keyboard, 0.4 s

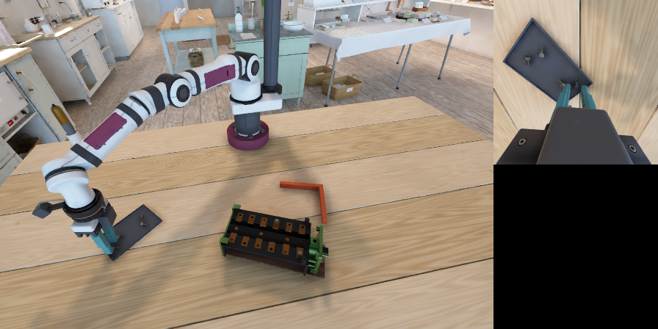R -370 514 293, -11 99 -1, 6 0 -100, 21. Camera 539, -3 66 75, 100 4 0

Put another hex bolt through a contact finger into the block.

> f3
